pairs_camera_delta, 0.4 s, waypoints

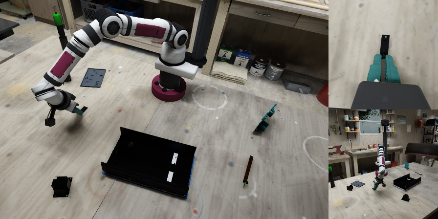R -359 10 858, 2 27 96, 92 37 -12, 6. Camera 1432, 8 -69 -72

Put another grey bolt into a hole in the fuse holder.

position x=+2 y=+2 z=-1 rotation rx=-0.8 ry=+0.2 rz=-0.5 grip=-6
